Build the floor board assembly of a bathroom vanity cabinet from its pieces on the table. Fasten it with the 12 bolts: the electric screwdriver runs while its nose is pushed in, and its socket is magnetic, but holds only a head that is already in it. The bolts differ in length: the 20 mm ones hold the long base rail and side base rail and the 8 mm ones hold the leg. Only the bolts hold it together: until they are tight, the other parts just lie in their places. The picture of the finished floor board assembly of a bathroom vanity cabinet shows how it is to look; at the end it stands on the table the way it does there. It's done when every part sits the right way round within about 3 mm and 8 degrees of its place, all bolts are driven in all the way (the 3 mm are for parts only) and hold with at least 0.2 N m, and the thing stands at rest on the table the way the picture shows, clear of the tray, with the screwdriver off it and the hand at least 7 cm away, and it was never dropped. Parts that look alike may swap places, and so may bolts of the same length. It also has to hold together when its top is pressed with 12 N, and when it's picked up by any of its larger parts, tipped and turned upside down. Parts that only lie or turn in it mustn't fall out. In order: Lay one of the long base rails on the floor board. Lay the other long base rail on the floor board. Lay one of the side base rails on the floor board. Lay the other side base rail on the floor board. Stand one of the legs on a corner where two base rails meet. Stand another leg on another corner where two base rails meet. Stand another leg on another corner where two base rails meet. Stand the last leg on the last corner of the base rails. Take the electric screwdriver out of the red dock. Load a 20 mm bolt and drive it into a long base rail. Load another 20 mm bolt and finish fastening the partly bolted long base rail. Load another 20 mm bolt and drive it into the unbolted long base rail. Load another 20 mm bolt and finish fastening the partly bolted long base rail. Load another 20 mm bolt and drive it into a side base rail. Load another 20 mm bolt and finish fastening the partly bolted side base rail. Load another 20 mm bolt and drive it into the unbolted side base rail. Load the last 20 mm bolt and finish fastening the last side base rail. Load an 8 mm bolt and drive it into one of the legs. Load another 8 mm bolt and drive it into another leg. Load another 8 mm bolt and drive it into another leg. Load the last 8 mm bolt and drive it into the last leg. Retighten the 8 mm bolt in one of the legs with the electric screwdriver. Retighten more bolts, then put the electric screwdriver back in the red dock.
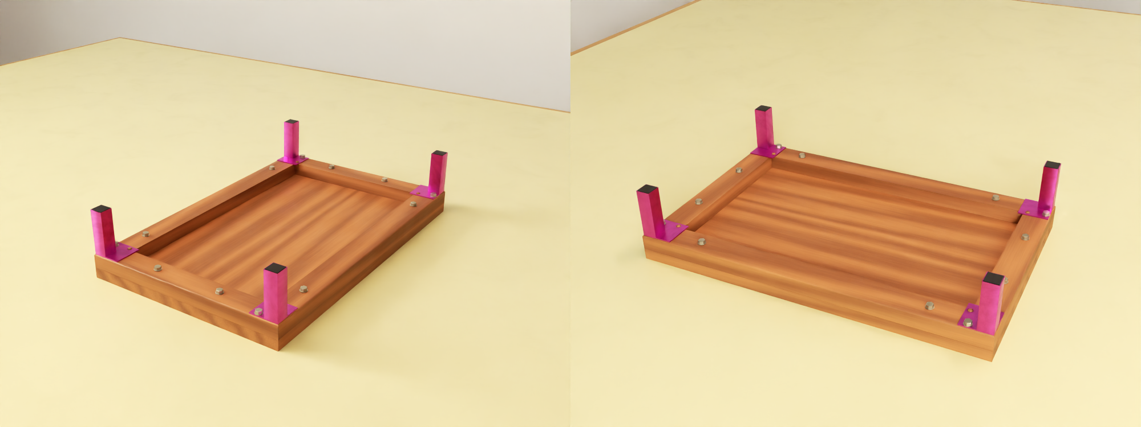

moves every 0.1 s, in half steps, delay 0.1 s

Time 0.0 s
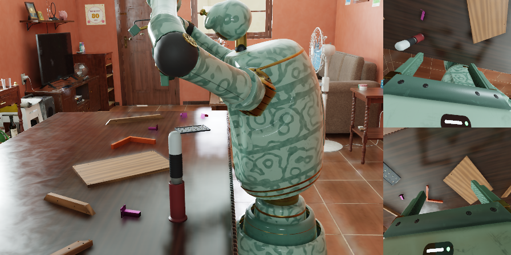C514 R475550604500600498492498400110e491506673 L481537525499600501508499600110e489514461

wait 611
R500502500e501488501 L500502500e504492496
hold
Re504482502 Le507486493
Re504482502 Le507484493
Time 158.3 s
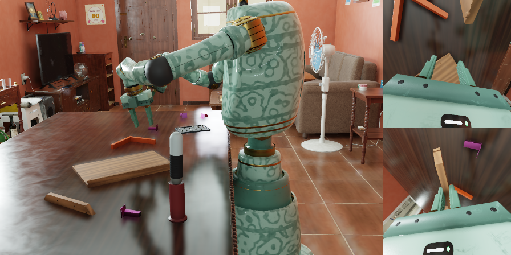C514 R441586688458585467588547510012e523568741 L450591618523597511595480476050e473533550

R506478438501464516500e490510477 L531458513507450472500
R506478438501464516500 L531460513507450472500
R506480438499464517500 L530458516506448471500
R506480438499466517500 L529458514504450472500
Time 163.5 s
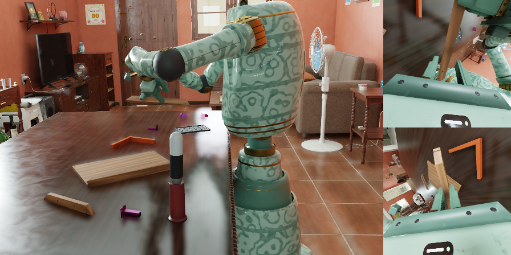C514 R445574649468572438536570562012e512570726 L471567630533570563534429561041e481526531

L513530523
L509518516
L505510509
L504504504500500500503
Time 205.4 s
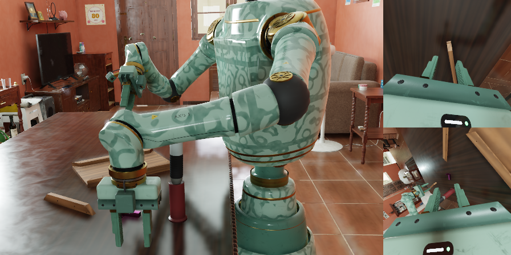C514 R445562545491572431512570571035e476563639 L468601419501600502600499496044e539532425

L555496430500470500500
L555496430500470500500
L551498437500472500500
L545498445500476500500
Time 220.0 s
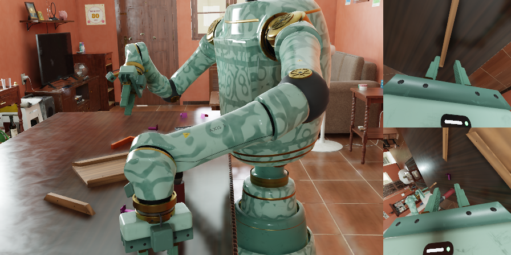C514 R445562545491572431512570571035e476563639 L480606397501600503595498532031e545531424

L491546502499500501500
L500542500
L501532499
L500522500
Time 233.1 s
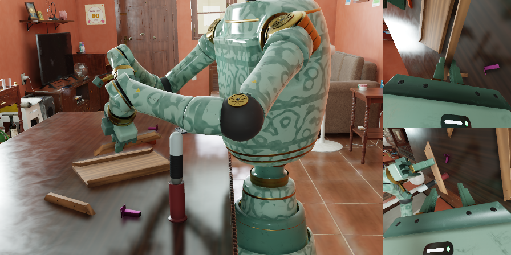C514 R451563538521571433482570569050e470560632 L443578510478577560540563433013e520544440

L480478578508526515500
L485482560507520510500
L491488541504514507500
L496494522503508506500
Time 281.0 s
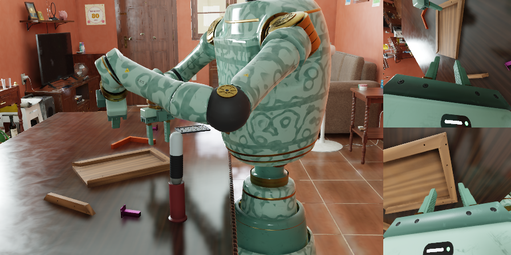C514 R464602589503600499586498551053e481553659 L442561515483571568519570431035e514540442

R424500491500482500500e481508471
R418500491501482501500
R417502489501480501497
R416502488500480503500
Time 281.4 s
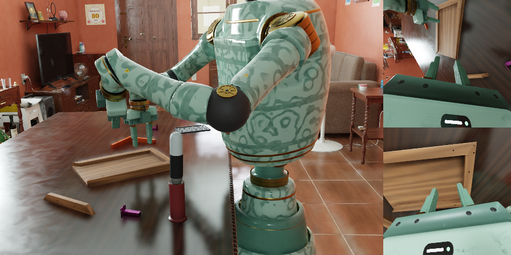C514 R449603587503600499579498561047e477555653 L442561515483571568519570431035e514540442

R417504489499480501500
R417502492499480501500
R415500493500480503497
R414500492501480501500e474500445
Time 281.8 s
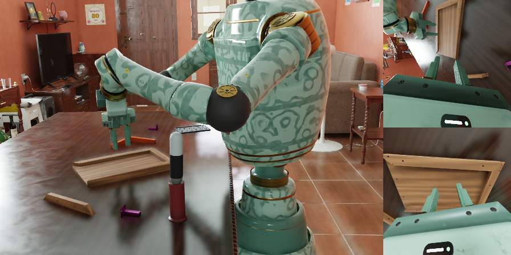C514 R430604584504600499568498573044e471555644 L442561515483571568519570431035e514540442

R418500491501482501500
R427500491500484503500
R438498492500486503500
R456498494500490503500
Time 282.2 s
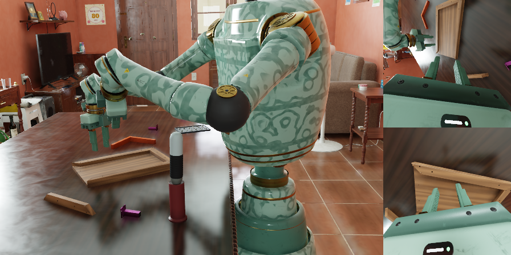C514 R411604582504600499557498582041e464553630 L442561515483571568519570431035e514540442

R473498495500494503503
R489498499
R497498500500500503496
hold
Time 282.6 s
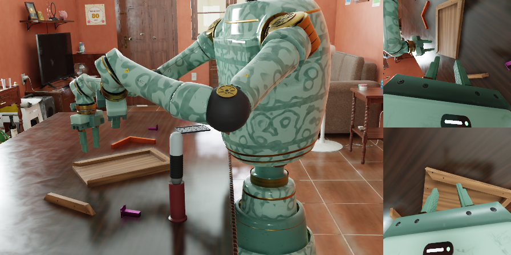C514 R406604581504600500553498585044e462552627 L442561515483571568519570431035e514540442

hold
hold
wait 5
B501502500
B503508500
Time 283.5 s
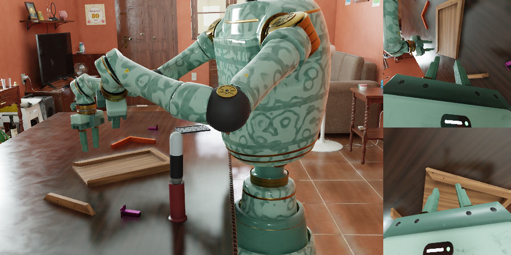C514 R406604581503600499553499585040e462552627 L442561515483571568519570431035e514540442

B506518500
B511529500
B515539500
B517548500
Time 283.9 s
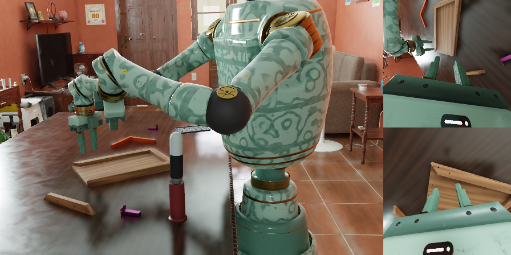C514 R405604574503600499553499585040e462552619 L442561507483571568519570431035e513540434

B519554500
B521558500
B522560500
B522560500
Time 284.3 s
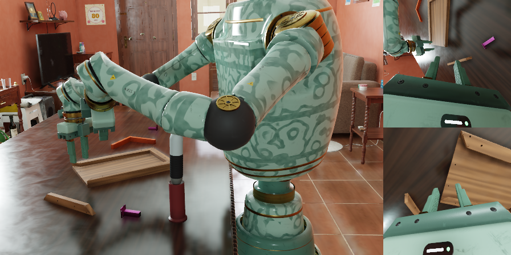C514 R404604549503600499553499585040e460552595 L440561482483571568519570431035e511540409

B522558500
B521556499
B518550500
B515541500
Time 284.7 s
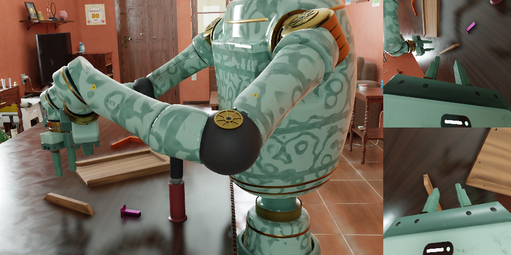C514 R401604522503600500553499585040e458552568 L437561455483571568519570431035e509540383

B511531500
B507521500
B504510500
hold
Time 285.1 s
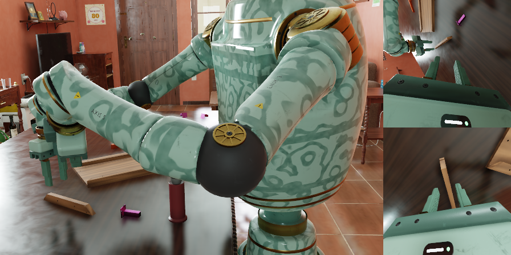C514 R400604507503600500553499585040e457552553 L436561440483571568519570431035e508540367

hold
hold
hold
hold
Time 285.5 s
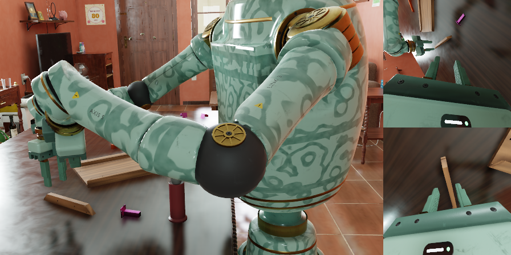C514 R400604506503600499553499585040e457552552 L436561440483571568519570431035e508540367

hold
hold
hold
hold
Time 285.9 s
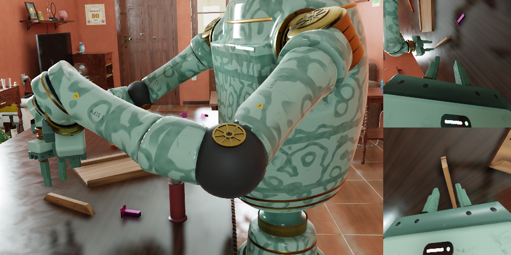C514 R400604506503600499553499585040e457552552 L436561440483571568519570431035e508540367

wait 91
R501502501500500500496
R503512503
R503524503500500500495
R501536504
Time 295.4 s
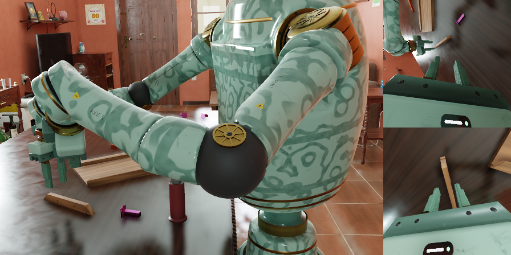C514 R400606507503600500553499584031e457552553 L436561440483571568519570431035e508540367

R501544504500498500500
R501544504
R500534503
R500524500
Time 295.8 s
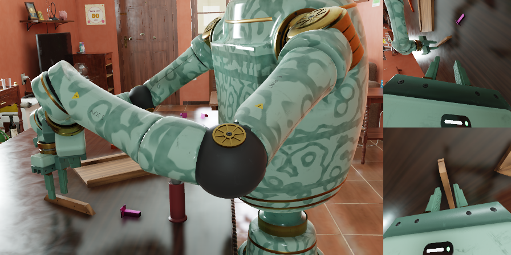C514 R400615507503600500553499585031e459555551 L436561440483571568519570431035e508540367

R500514497500500500503
R500506500
R500500500500500500496
hold
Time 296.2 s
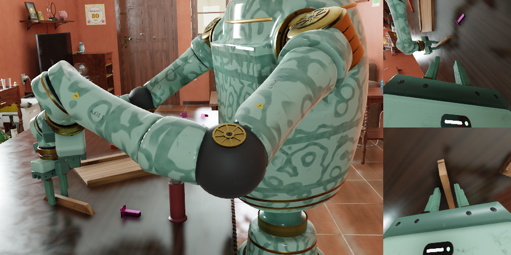C514 R400618507503600500553498585034e459556550 L436561440483571568519570431035e508540367

R501498501499500501470
hold
hold
hold
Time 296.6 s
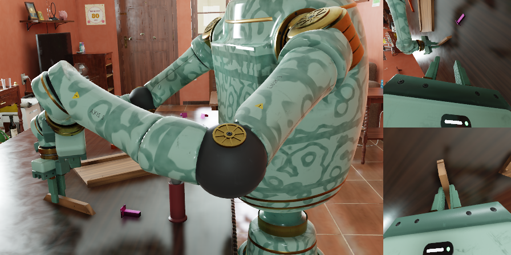C514 R400618507503600499553499585013e459556550 L436561440483571568519570431035e508540367

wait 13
R500492500 L503502503
R501484499 L506506503500500500503
R503472497 L511512506
R504462496500498500500 L517516506
R509456483493494501500 L518524508
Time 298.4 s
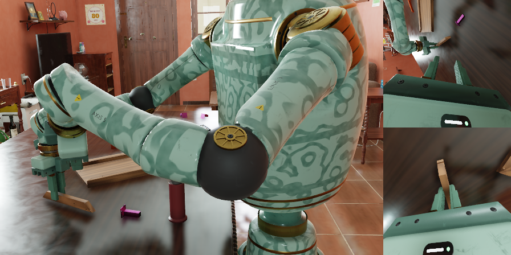C514 R400615507503600499553499585013e459555551 L437562440483571568519570431038e508541367

R517454468487488501500 L522530509500500500506
R528460450480480502500 L526534514
R538466432473474503500 L529536514500500500503
R546470423469470504500 L528534513
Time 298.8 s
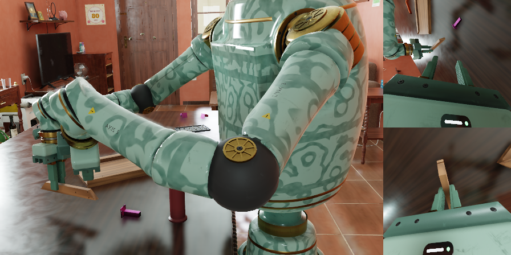C514 R404605500502600490545508589013e459555554 L442569443483571568519570431044e512545366

R548472419467468503500 L524530511
R550476416464466503500 L519526509
R550476416464466503500 L515520508499500501503
R550474416466468504500 L511514506
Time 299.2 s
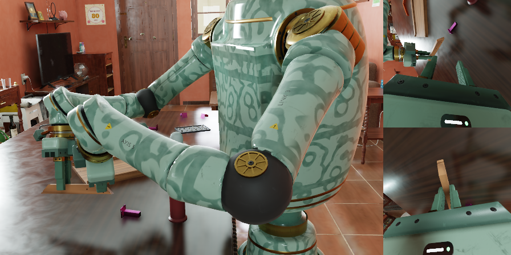C514 R414599483504594467522531592013e462559554 L447576445483571568519570431047e516549366

R550474416466468504500e521528473 L508508503
R552472417466468504500
R550472422466468504500
R544474433469472504500
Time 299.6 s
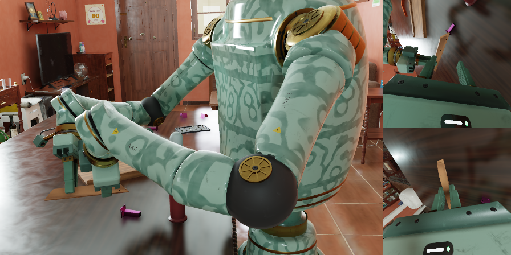C514 R425593464512583446499554584013e466564549 L449578446483571568519570431050e517550366

R536480445476478503500
R524484461483484502500
R517490477490490501500
R509496489
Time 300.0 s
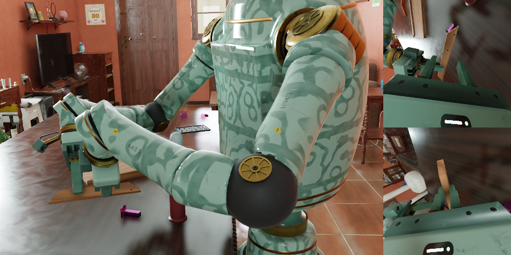C514 R433589452520572434483569570013e468567543 L448578446483571568519570431050e517550366

hold
hold
hold
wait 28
L500504503500500500497
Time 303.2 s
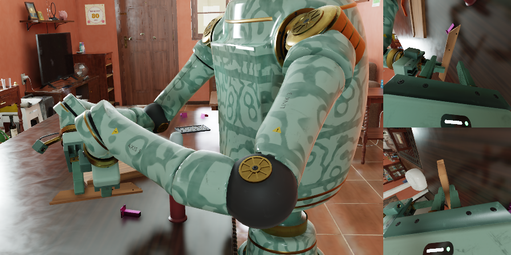C514 R434588450521571433482570569013e469567542 L448578446483571568519570431050e517550366

L498512510500500500507
L496522520500500500490
L493530528500500500494
L492532529501502501493
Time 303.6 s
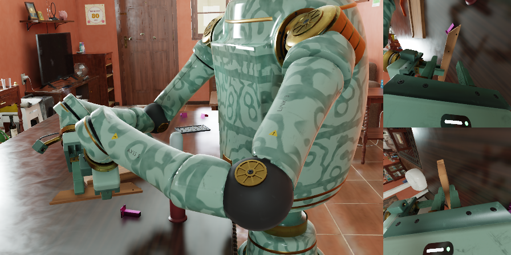C514 R434588450521571433482570569013e469567542 L448582449483571568519570431039e516552368

L492530527
L493522522
L496514517
L498506507
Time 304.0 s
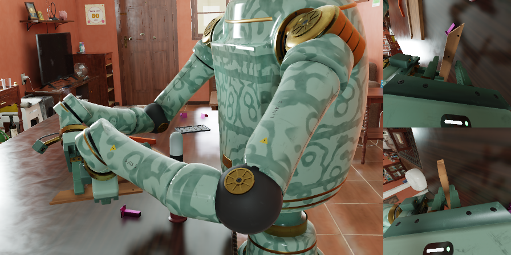C514 R434588450521571433482570569013e469567542 L446587454484571569518570431040e514556373

L500502503
hold
hold
L500498500500500500460
hold
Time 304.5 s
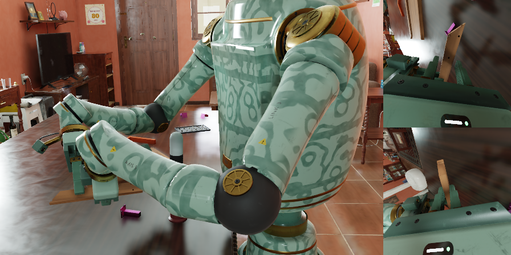C514 R434588450521571433482570569013e469567542 L446588455484571568518570431040e514556374

hold
hold
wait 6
R501500501499500501522
hold
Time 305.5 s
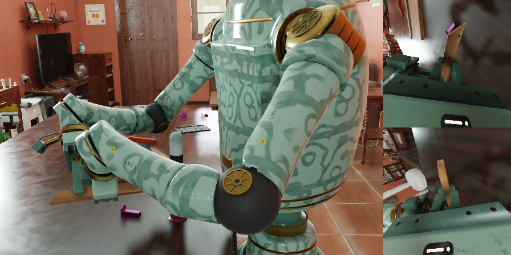C514 R434588450521571433482570569013e469567542 L446588455484571568518570431023e514556374

hold
hold
R498492504
R497482514
R492466529
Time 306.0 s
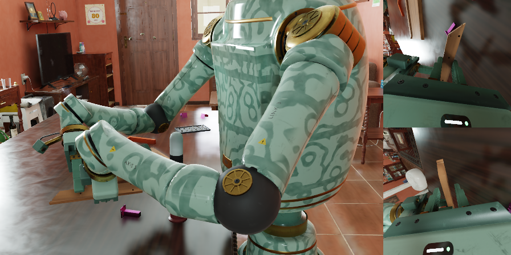C514 R434588451521571433482570569035e469567543 L446588455484571568518570431023e514556374

R487450545
R487446548e482478533
R491458538
R495476521
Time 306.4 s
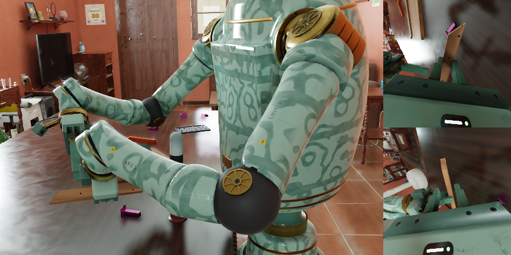C514 R431578459520571433482570569035e466564549 L446588455484571569518570431023e514556374

R498488507
hold
R501500501
R501500501
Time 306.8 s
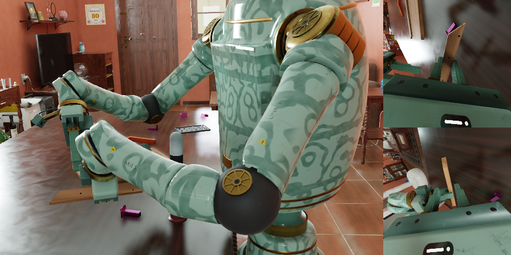C514 R431575462521571433482570569035e465562551 L446588455484571568518570431023e514556374

hold
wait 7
B500499494
B498496482
B497492468
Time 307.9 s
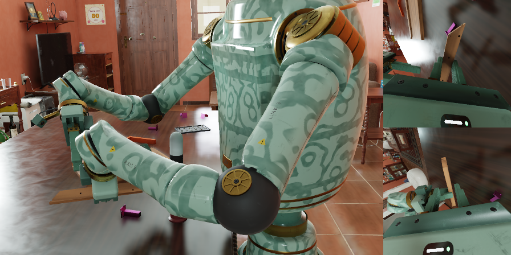C514 R431575463520571433482570569035e465562552 L445588456484571569517571431023e513556374

B496488455
B494486444
B493484436
B493482430
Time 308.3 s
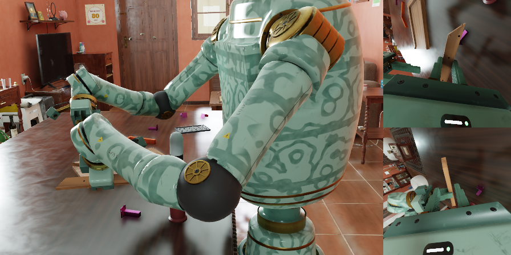C514 R429575484511571431491570570035e475562568 L443588475493571570508570429023e500556386

B492482427
B492482428
B493483433
B494485440
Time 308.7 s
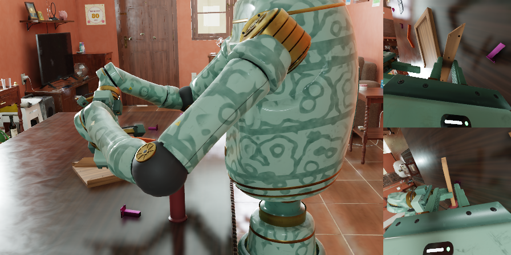C514 R433575519496571430506571571035e496562591 L445588507508571570493570429023e481556408

B495488450
B496491463
B498494477
B500497490
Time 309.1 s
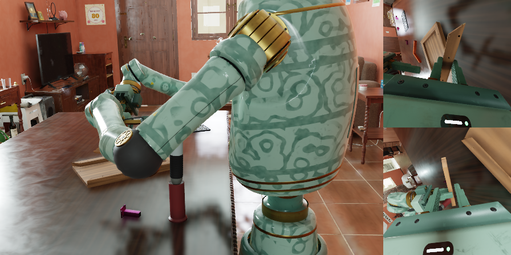C514 R441575543485571431517571569035e514562604 L451588530519571568482570431023e471556425

B501498490
B504496479
B506493465
B508490452
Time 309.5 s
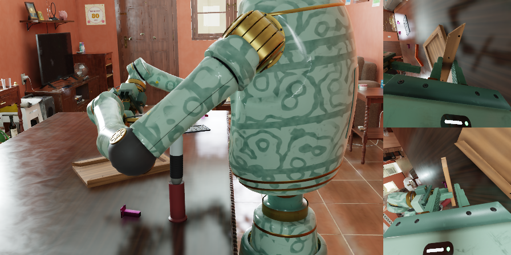C514 R443575549482571432520570568035e519562608 L452588536522571567479571432023e467556431

B510487441
B511486433
B511485428
B511485428
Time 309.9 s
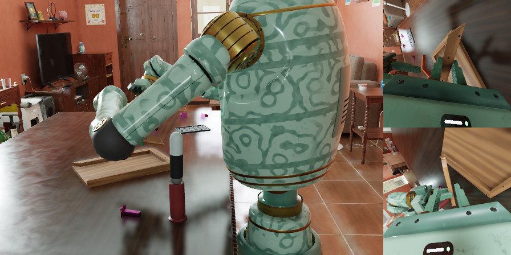C514 R450575575471571436532570564035e535562620 L456588560533571562468570437023e454556455

B512485429
B511486435
B509487443
B508490453
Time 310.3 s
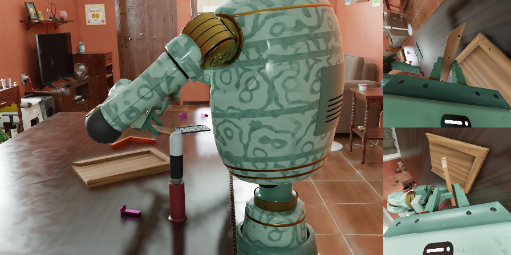C514 R464575605458571443544571555035e557562630 L468588589545571554455570445023e443556485

B506493467
B503496481
hold
hold
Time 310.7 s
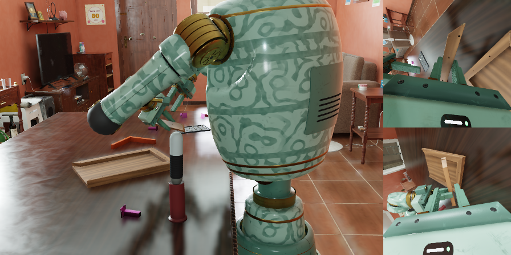C514 R474575618452571448550571550035e569562633 L476588602551571548449570450023e440556502

hold
hold
hold
hold
